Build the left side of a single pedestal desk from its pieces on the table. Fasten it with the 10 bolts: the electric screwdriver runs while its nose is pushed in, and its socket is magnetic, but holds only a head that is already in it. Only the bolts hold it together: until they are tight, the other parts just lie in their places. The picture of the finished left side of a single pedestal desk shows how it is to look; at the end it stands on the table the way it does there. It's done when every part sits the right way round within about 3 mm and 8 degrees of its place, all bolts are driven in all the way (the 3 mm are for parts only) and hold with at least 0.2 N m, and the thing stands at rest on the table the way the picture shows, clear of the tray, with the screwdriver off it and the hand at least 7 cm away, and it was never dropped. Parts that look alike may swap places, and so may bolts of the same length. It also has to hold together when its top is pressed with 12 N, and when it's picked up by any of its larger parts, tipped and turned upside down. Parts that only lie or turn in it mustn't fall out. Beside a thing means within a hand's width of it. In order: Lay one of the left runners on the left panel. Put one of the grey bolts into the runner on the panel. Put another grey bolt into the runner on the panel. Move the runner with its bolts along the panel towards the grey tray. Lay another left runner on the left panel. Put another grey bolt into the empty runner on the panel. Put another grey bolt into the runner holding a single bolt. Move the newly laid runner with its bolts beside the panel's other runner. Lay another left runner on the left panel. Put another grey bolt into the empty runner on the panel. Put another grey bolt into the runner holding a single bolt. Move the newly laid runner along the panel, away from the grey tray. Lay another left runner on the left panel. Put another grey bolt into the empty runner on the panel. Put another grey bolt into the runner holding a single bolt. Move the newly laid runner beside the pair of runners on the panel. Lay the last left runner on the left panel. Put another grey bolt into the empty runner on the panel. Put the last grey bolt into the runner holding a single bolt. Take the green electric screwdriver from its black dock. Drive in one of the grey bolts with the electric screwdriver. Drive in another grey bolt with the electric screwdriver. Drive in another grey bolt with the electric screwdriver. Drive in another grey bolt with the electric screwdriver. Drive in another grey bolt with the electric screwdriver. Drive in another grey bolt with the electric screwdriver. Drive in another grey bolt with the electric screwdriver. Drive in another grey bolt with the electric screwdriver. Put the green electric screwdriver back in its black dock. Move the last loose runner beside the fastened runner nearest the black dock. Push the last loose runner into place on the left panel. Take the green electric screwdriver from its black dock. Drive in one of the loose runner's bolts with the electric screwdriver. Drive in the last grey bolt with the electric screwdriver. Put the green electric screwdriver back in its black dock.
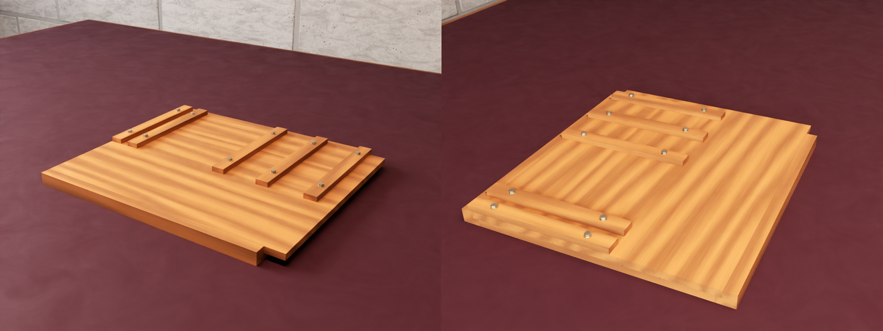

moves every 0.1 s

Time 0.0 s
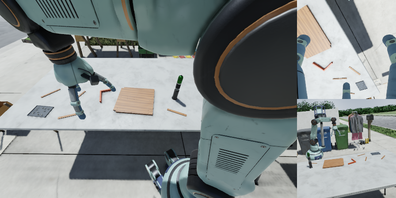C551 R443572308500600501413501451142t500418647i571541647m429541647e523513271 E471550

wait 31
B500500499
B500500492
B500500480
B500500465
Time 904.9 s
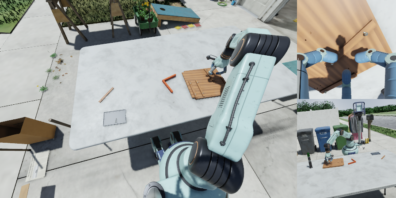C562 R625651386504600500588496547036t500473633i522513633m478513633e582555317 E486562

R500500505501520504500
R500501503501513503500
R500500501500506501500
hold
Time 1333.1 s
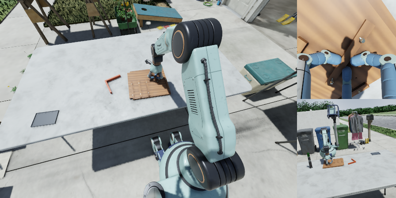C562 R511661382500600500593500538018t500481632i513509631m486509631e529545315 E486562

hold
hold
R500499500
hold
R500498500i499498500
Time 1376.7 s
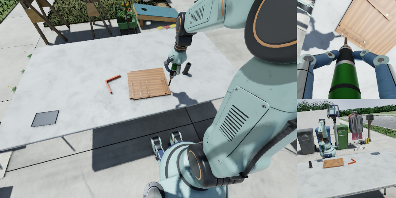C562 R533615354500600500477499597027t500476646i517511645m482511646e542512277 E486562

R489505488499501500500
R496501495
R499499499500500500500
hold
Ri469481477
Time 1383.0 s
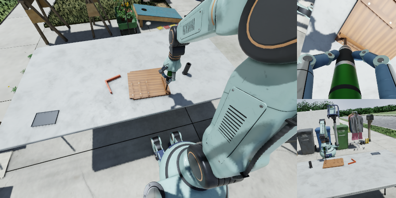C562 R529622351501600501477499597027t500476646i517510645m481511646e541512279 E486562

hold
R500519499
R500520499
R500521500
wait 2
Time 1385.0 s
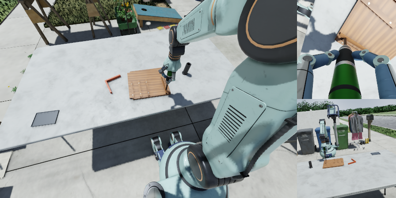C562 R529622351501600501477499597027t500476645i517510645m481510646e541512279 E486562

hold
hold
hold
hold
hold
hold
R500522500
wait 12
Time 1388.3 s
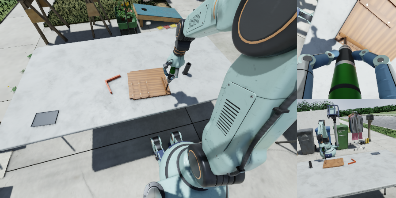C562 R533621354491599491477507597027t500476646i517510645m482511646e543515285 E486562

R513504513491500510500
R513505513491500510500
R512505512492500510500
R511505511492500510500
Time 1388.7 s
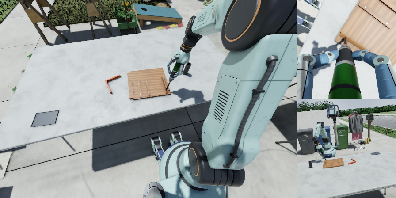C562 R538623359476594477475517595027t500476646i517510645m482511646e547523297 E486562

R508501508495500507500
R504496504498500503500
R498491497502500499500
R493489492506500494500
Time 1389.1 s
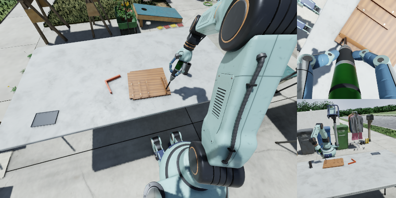C562 R539622360471592474474519595027t500476646i517510645m482511646e549525299 E486562

R486487485511501488500
R479486478515501483500
R478486478515500483500i468482475
R483488482513500487500
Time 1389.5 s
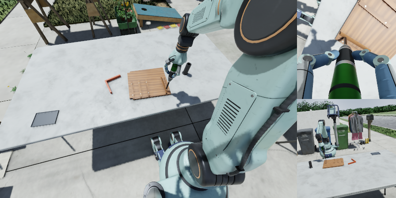C562 R532617354492599493477505597027t500476646i517510645m482511646e543514282 E486562

R490493490508500492500m533479474
R496497496
hold
hold
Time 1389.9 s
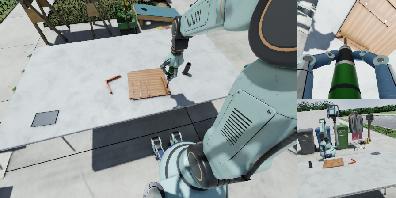C562 R530615351499600500477499597027t500476646i517510645m482511646e542511275 E486562

hold
hold
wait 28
R500502499
R500506499
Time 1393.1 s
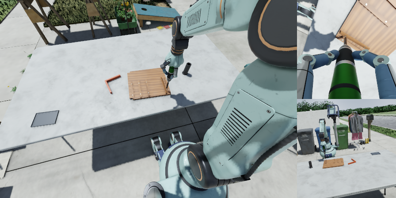C562 R530616351499600500477500597027t500476646i517510645m482511646e542511275 E486562

R499508499
R499509499
R499507499
R500504500
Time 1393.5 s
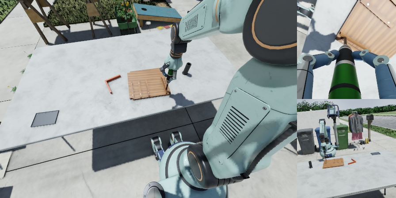C562 R529620350499600500477500597027t500476646i517510645m482511646e541512277 E486562

R500503500
R500503500
R500503499
R500504499
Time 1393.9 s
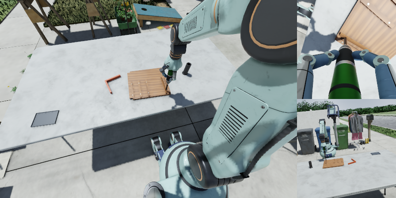C562 R529621350499600500477500597027t500476646i517510645m482511646e541512278 E486562

R500505500
R500505500
R499506500
R499506500
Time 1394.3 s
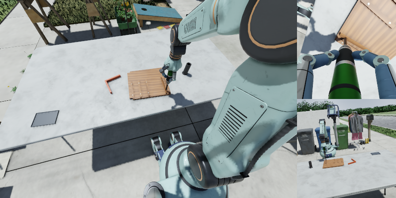C562 R529622351499600500477499597027t500476646i517510645m481510646e541512278 E486562

R500506500i468482476
R500507499500500500500
R500508499
R500509500
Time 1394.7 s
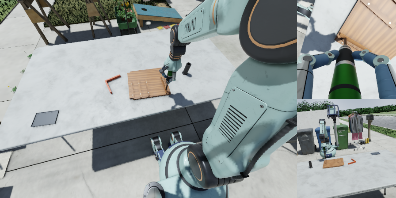C562 R529622351499600501477499597027t500476645i517510645m481510646e541512278 E486562

Ri469481476m534481474
R500510500
R500511500
R500512500
hold
R500513499
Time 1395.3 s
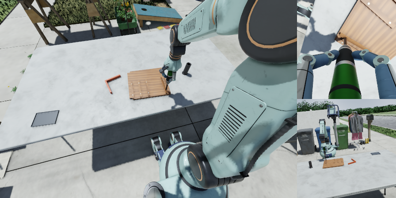C562 R529622351499600501477499597027t500476645i517510645m482511646e541512279 E486562

R500514499m534480475
R500515500
R500516500
hold
R500517499
R500518499
R499519500
hold
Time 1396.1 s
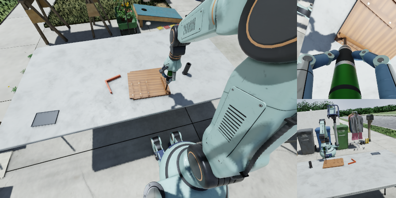C562 R529622351499600501477499597027t500476645i517510645m482511646e541512279 E486562

R500520500
R500521499
hold
hold
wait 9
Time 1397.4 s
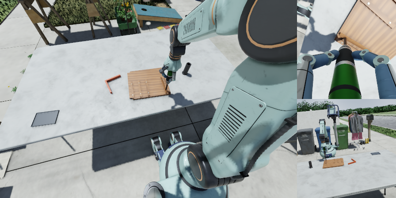C562 R529622351499600501477499597027t500476645i517510645m482511646e541512279 E486562

hold
hold
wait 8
R500522500
hold
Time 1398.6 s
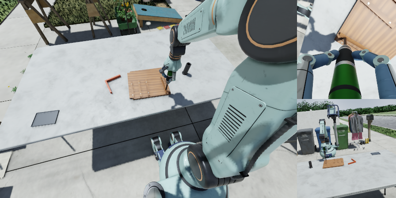C562 R529622351499600501477499597027t500476645i517510645m482511646e541512279 E486562

hold
hold
hold
hold
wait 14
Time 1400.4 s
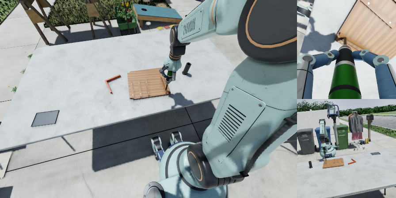C562 R529622351499600501477499597027t500476645i517510645m482511646e541513280 E486562

R500519500
R500514500
R500508501
R501502502499500501500
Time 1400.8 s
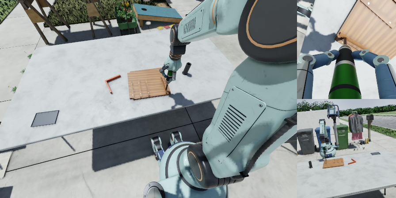C562 R529622351499600500477500597027t500476645i517510645m482511646e541512279 E486562

R505499505497500504500
R510499509494500507500
R512501512492500509500m534480474
R513503513491500510500
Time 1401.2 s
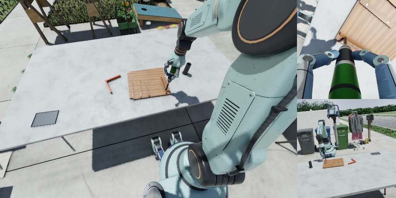C562 R533621354489599490477507597027t500476645i517510645m482511646e543515284 E486562

R513505513491500510500
R513505512492500510500
R513505512492500510500
R512505511492500509500
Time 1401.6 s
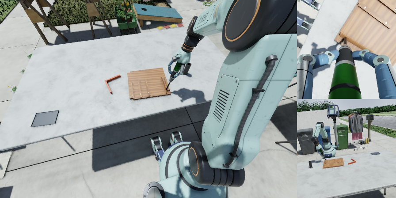C562 R539623359474594477475517595027t500476645i517510645m482511646e547522296 E486562

R508502508494500507500
R504497504497500504500
R498492499501500499500
R493489493505500494500
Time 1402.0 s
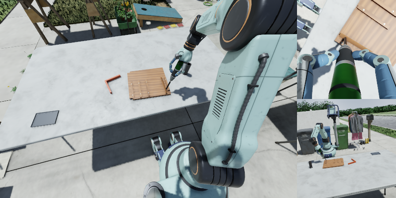C562 R539622360472593475475518595027t500476645i517510645m482511646e549525299 E486562

R486487486511500489500
R480486479515500484500
R479486478515500484500
R481488481514500486500
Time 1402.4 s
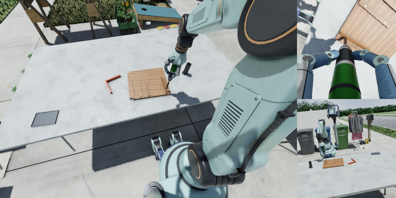C562 R532616353493600496477503597027t500476645i517510645m482511646e543514282 E486562

R488492489509500491500
R495496496
hold
hold
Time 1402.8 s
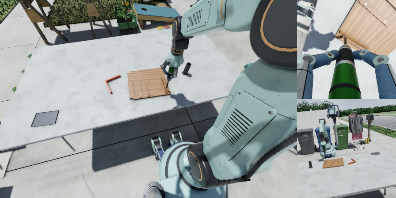C562 R530615351499600501477499597027t500476645i517510645m482511646e542511274 E486562

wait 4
Rm533479474
hold
hold
Ri468482476
hold
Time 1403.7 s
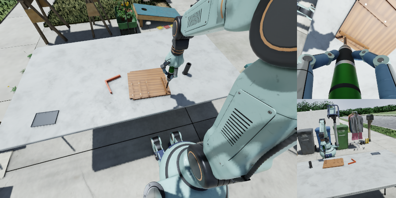C562 R530615351499600501477499597027t500476645i517510645m482511646e542511275 E486562

hold
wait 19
R500500499
R500503499
R500506499
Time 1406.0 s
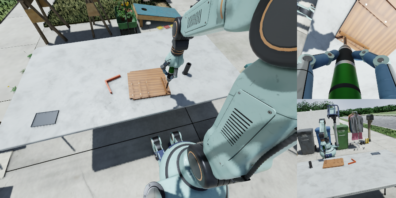C562 R530616351499600501477499597027t500476645i517510645m482511646e542511275 E486562

R500508499
R500509499
R500506499
R500504500
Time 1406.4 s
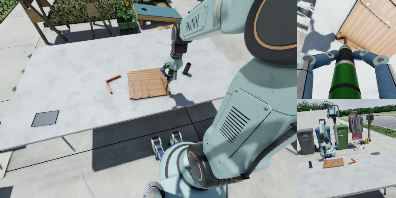C562 R530620350499600501477499597027t500476645i517510645m482511646e541512276 E486562

R500503500
R500503500
R500503500
R499504500
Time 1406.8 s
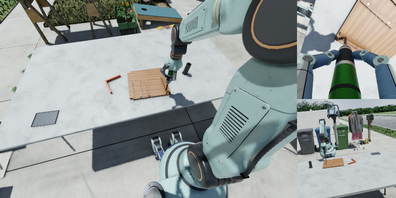C562 R530621351499600501477499597027t500476645i517510645m482511646e541512277 E486562

R499505500
R500506499
R500506499
R500506500
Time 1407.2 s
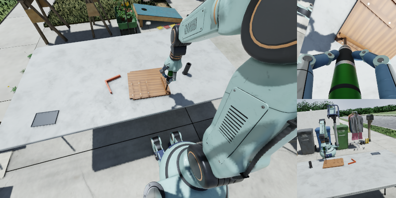C562 R529622350499600501477498597027t500476645i517510645m482511646e541512278 E486562

hold
R500507500
R500508500
R500509500
Rm534480474
R499510500
R500511500
R500512500
R500513500
R500514500
Ri469482476
R500515500
R500516500
R500517500
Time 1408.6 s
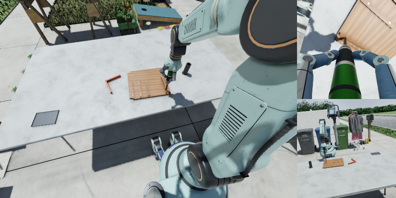C562 R529622351499600501477498597027t500476645i517510645m482511646e541512279 E486562

hold
R499518499
R499519499
R500520500m534480475
hold
R500521500
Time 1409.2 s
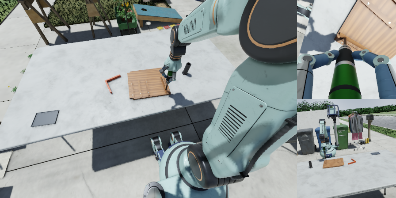C562 R529622351499600501477498597027t500476645i517510645m482511646e541512279 E486562

hold
hold
hold
hold
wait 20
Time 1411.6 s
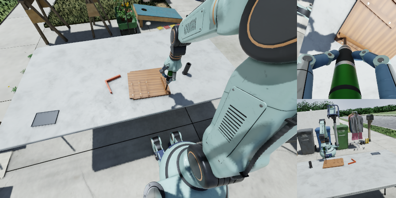C562 R529622351499600501477498597027t500476645i517510645m482511646e541512279 E486562

hold
R499522500
hold
R500522499
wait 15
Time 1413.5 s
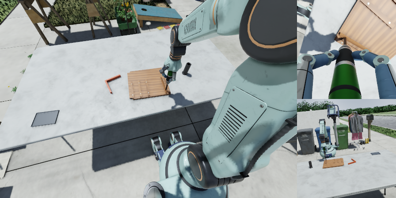C562 R529622351499600502477498597027t500476645i517510645m482511646e541512279 E486562

hold
hold
hold
hold
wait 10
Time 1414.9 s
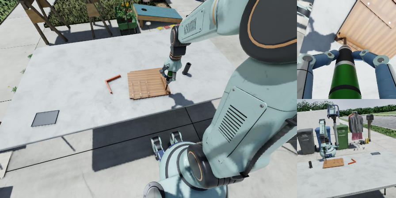C562 R529622351499600502477498597027t500476645i517510645m482511646e541512279 E486562

hold
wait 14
R500521500
R500519500
R500516500
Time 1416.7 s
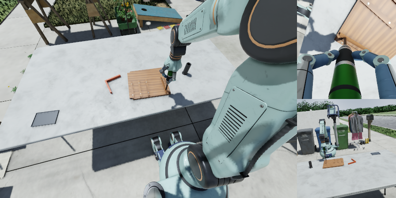C562 R529622351499600501477498597027t500476645i517510645m482511646e541512279 E486562

R499513500
R499509499
R500505499
R500501499
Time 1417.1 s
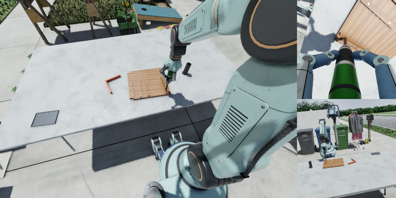C562 R529622350499600501477499597027t500476645i517510645m482511646e541512278 E486562

R500497500
R500494500
R501491501
R503487503m534480474
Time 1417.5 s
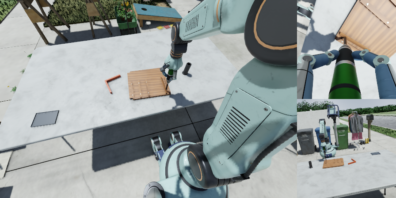C562 R530619351499600501477499597027t500476645i517510645m482511646e541511276 E486562

R504486503501501500500
R503489503
R501494502
hold
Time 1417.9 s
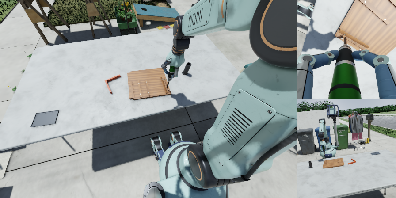C562 R531615352499600502478498597027t500476645i517510645m482511646e542511275 E486562

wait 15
Ri468482476
hold
hold
hold
hold
hold
hold
Rm533479474
hold
hold
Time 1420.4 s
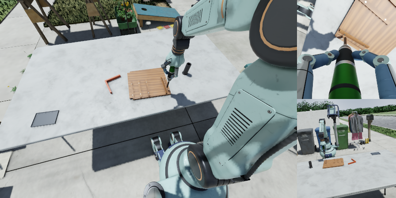C562 R531615352499600502478498597027t500476645i517510645m482511646e542511275 E486562

hold
hold
hold
hold
hold
hold
hold
hold
hold
hold
Rm534480474
hold
hold
hold
hold
hold
hold
Ri468482475
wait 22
Rm533479474
hold
hold
hold
hold
hold
hold
hold
Rt500527486
hold
Rm534480474
hold
hold
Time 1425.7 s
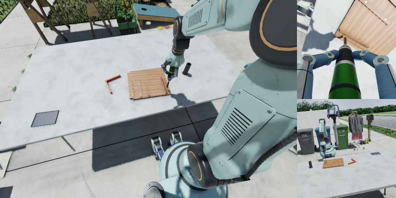C562 R531615352499600502478498597027t500476645i517510645m482511646e542511275 E486562

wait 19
R501498500
R505495505
R510492511
R519488521
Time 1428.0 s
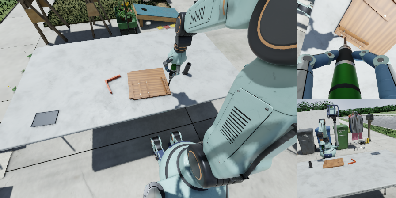C562 R534613355499600502478498597027t500476645i517510645m482511646e542511276 E486562

R527484529
R533482534
R535482537
R536481538500499499500
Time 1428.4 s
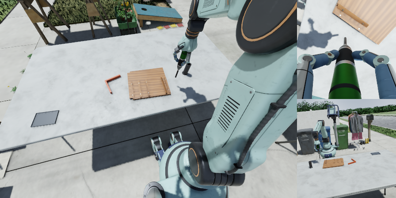C562 R548605371498600501478498597027t500476645i517510645m482511646e545516285 E486562

R536480538
R536481537
R536484537500500500500
R536490537
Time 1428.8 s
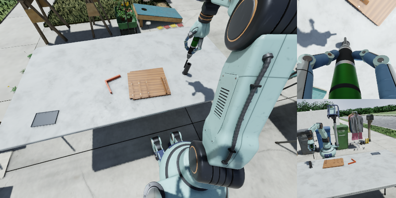C562 R565598387499600500477499597027t500476645i517510645m482511646e551525299 E486562

R534494535
R525497526
R517498517
R508498508m533479474
